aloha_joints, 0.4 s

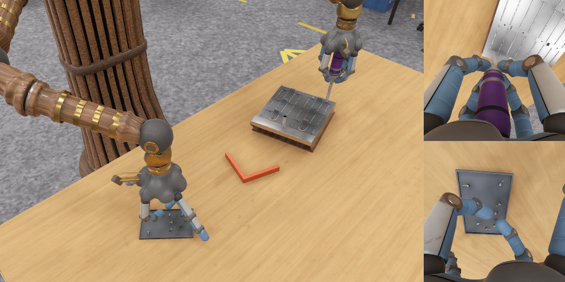R joints 49 74 -106 83 75 -73 -59, 723 -327 794, -1 0 -100, -13 99 0, 13, tips 0 -16 163, 146 0 158, 0 16 162, -146 0 158. L joints 52 62 -70 83 59 -102 104, 761 403 936, 3 -2 -100, -15 -99 2, 21, tips 0 21 177, 22 0 178, 0 -20 177, -19 0 178. Torso joints 367. Base. Camera 1260 -660 1630, -53 51 -68, 69 72 0
[0.903, 1.078, -1.226, 1.450, 1.033, -1.774, 1.818, 0.11, 0.000, 0.021, 0.177, 0.022, 0.000, 0.178, 0.000, -0.020, 0.177, -0.019, 0.000, 0.178, 0.861, 1.291, -1.843, 1.452, 1.315, -1.278, -1.029, 0.07, 0.000, -0.016, 0.163, 0.146, 0.000, 0.158, 0.000, 0.016, 0.162, -0.146, 0.000, 0.158, 0.367, 0.000, 0.000, 0.000]

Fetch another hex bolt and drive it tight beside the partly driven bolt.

[0.907, 1.076, -1.223, 1.449, 1.034, -1.772, 1.810, 0.03, 0.001, 0.005, 0.167, -0.008, -0.001, 0.158, 0.000, 0.006, 0.160, 0.011, -0.001, 0.158, 0.861, 1.292, -1.843, 1.453, 1.315, -1.278, -1.029, 0.07, 0.000, -0.016, 0.163, 0.146, 0.000, 0.158, 0.000, 0.016, 0.162, -0.146, 0.000, 0.157, 0.367, 0.000, 0.000, 0.000]
